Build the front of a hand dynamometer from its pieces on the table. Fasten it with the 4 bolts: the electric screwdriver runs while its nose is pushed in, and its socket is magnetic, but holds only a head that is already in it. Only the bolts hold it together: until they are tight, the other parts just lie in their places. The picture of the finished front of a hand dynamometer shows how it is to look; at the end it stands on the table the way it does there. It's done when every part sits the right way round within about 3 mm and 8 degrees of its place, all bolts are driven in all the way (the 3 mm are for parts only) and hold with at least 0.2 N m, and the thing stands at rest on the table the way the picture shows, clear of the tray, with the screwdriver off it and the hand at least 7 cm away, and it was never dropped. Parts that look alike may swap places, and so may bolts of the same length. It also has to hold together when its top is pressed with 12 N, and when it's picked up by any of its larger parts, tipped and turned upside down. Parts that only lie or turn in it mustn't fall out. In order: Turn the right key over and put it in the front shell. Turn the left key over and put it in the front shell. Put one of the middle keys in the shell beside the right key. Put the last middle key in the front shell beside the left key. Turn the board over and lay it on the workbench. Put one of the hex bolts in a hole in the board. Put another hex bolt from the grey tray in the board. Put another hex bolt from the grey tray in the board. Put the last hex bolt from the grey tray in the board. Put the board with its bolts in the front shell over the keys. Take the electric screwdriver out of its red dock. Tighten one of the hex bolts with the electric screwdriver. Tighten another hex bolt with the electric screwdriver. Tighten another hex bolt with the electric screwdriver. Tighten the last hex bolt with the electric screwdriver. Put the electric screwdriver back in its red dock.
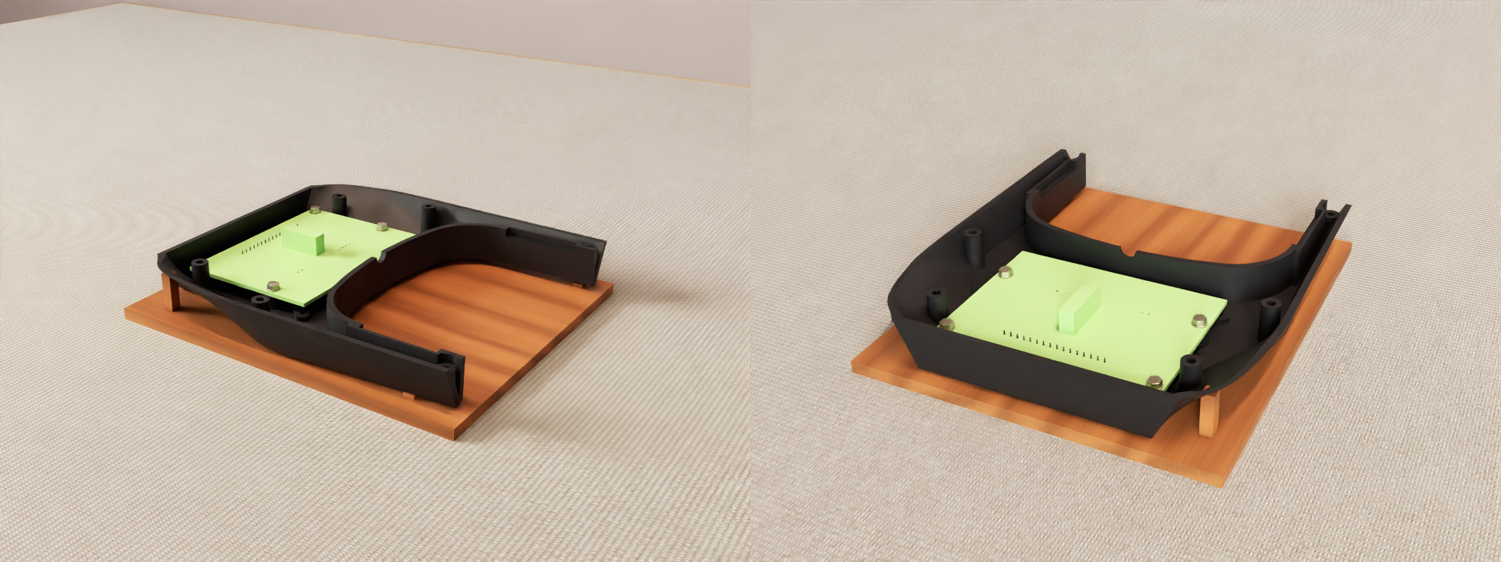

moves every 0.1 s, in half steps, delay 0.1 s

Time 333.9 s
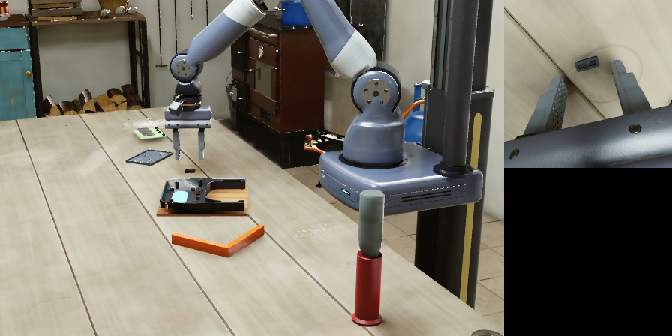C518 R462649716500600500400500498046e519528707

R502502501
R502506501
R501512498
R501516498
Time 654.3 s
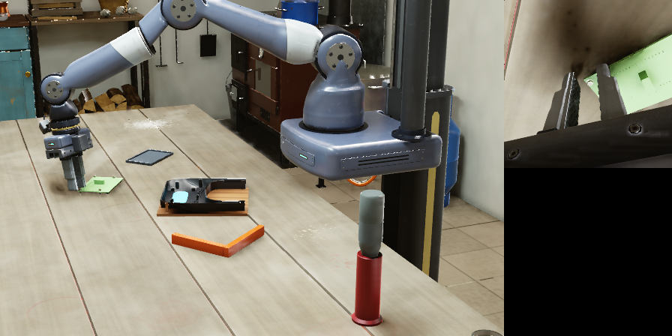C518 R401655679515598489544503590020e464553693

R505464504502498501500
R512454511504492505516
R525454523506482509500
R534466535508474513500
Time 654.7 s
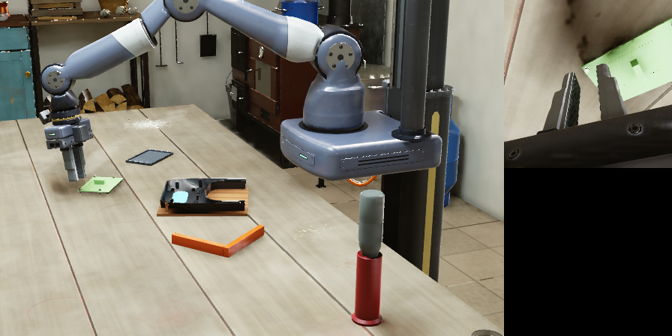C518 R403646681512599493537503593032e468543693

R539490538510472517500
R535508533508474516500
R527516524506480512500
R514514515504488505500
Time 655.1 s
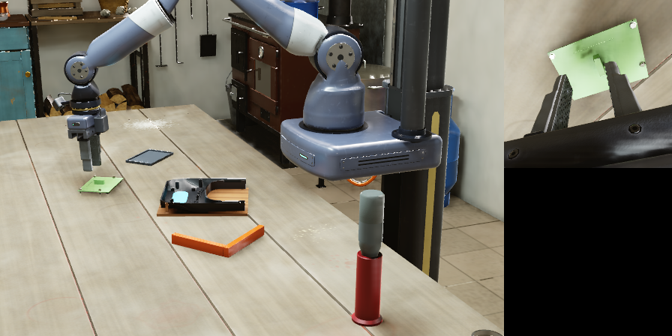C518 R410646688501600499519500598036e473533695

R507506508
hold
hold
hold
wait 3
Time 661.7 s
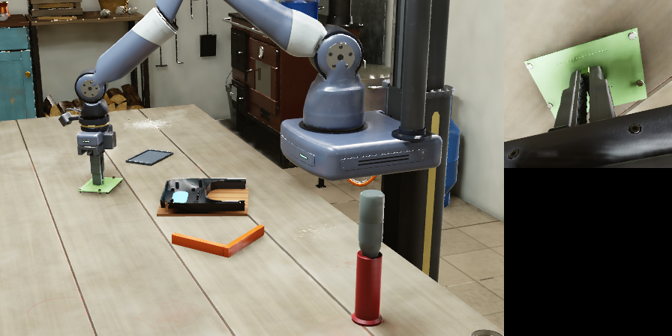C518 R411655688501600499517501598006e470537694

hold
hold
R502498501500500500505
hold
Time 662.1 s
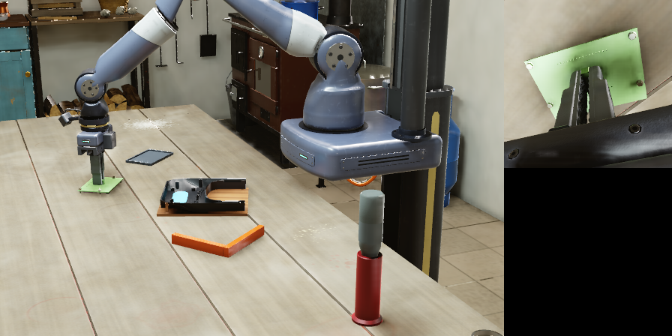C518 R411655688501600499517500598006e470537694

hold
hold
hold
hold
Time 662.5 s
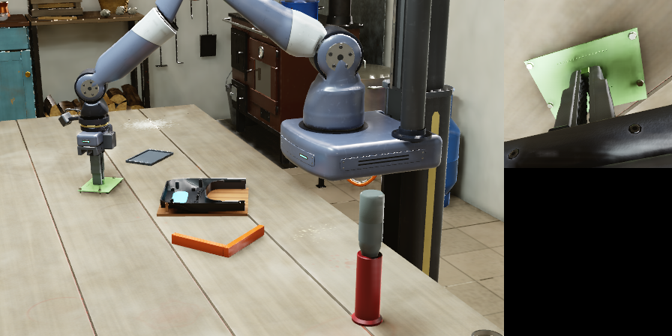C518 R411655688501600500517500598006e470537694

hold
hold
hold
hold
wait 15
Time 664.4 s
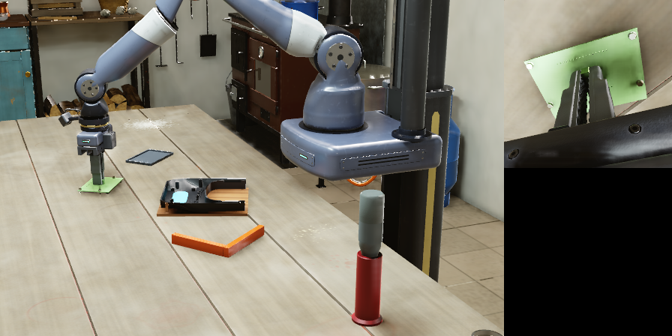C518 R411655688501600500517500598006e470537694

hold
hold
hold
hold
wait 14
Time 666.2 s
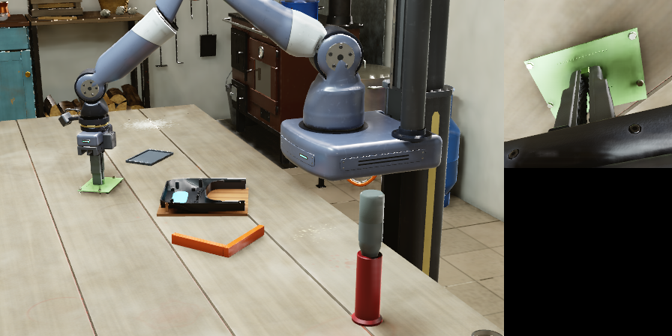C518 R411655688501600500517500598006e470537694

hold
hold
hold
hold
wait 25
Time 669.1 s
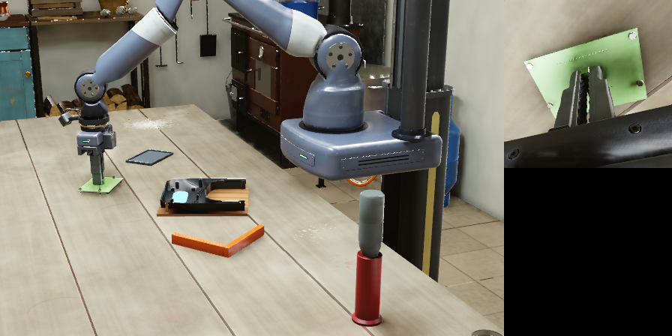C518 R411655688501600500517500598006e470537694

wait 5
R503496500
R504490498
R511482495
R525470489500498500500
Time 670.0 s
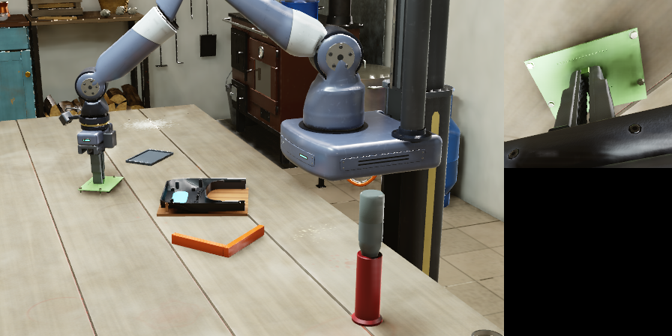C518 R413653687501600500517500599006e471535694

R543460479500496500500
R562458469500494500500
R578462461500492500500
R585468455500492500500
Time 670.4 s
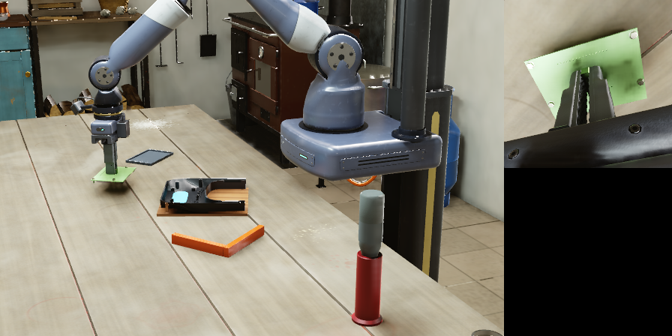C518 R425645681500600500513500599006e480524691

R586476454500492500500
R590480455500492500500
R592484458500492497500
R593490457500492497500
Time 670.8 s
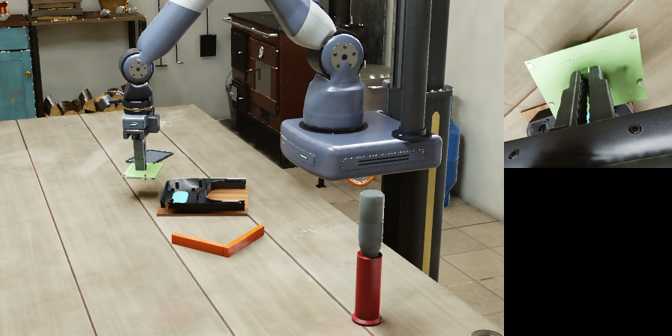C518 R444641671500600500507500600006e491514685

R588500458500492500500
R578510461500494500500
R565514468498494499500
R544514477
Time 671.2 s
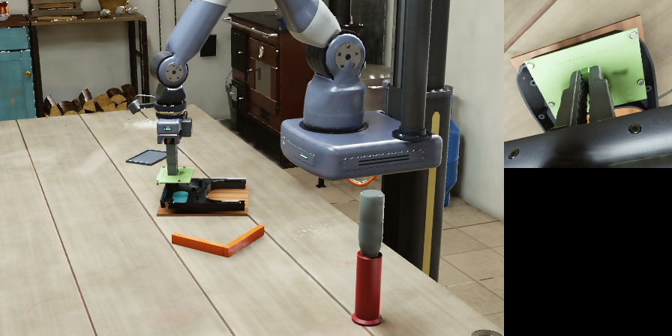C518 R462643662500600500501500600006e498510679

R524508488500498500500
R511504495
hold
hold
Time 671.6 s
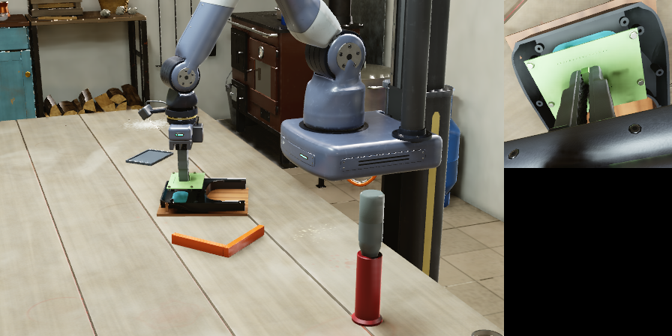C518 R464644661500600500501500600006e498510677

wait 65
R499502502
R496506502
R496512502
R496518502
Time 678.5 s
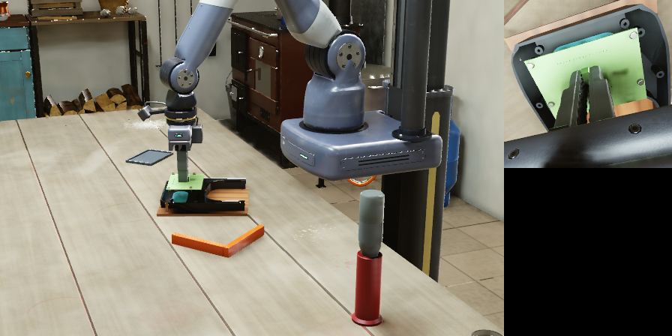C518 R463645661500600500501500600006e497511677

R496520502
R498520503
R499514502
R502506501
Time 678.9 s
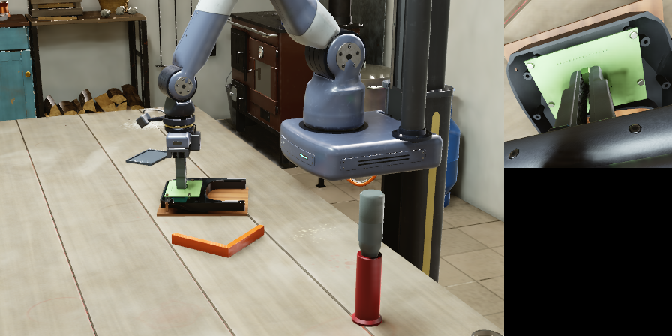C518 R462650661500600500501500600006e494514676

R502502501
hold
hold
hold
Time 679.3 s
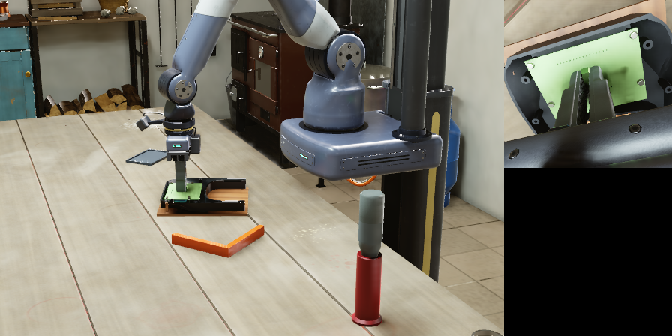C518 R462650661500600500501500600006e494515676

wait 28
R503498502
hold
R504500501
R504502501
R503504502
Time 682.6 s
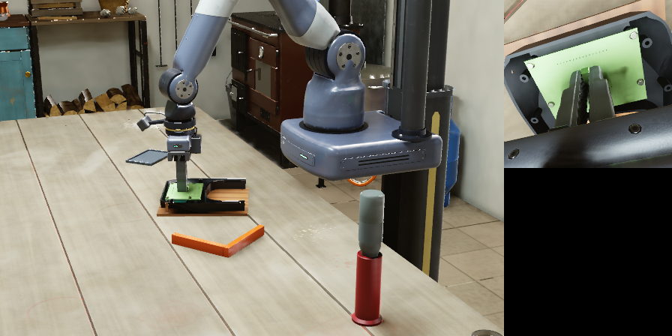C518 R463651661500600500501500600006e494515675

hold
R500502503
R500502500
R500504500
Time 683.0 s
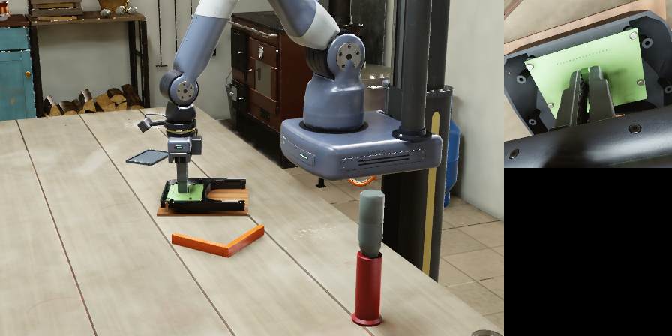C518 R463651661500600500501500600006e493515675

hold
R500500503
hold
hold
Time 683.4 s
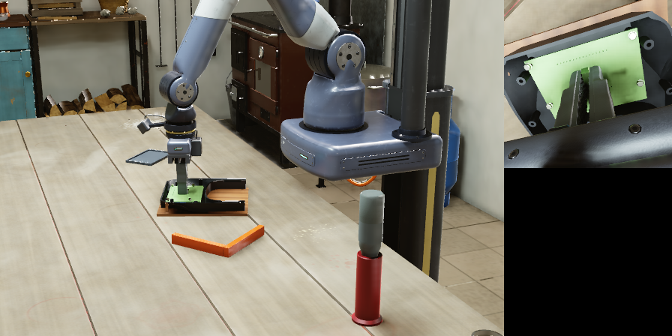C518 R463652661501600500501500600006e493515675

hold
hold
hold
hold
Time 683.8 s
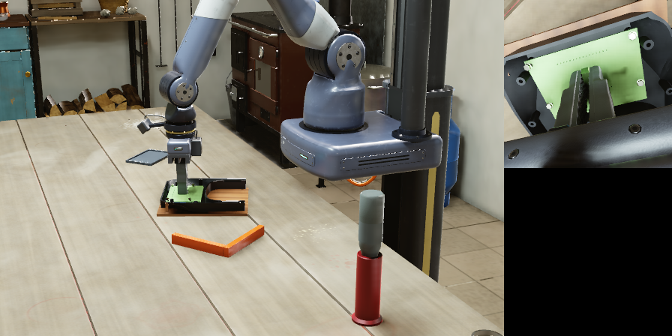C518 R463652661501600500501500600006e493515675

hold
hold
hold
hold
hold
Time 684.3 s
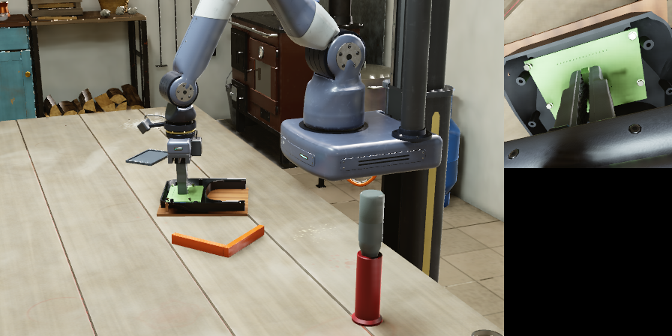C518 R463652661500600500501500600006e493515675

hold
hold
hold
hold
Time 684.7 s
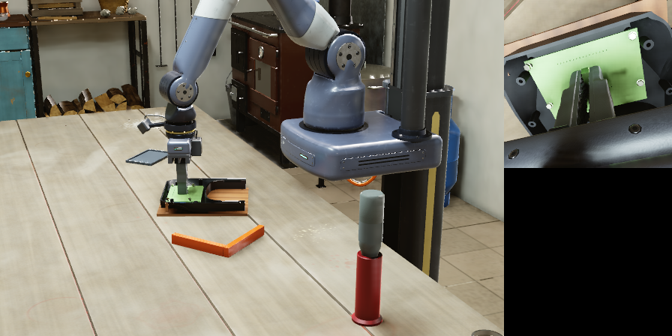C518 R463652661500600500501500600006e493515675

hold
hold
hold
hold
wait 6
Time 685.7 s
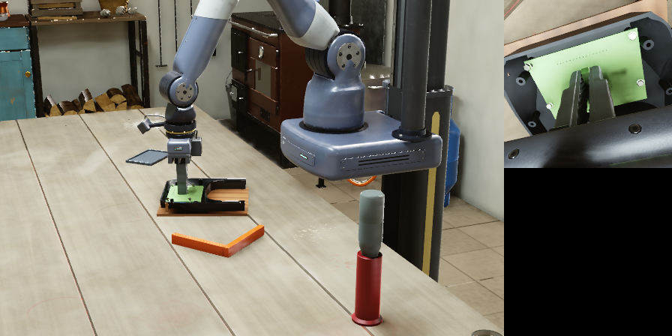C518 R463652661500600500501500600006e493515675

hold
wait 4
R500502500500498500500
hold
R498502499
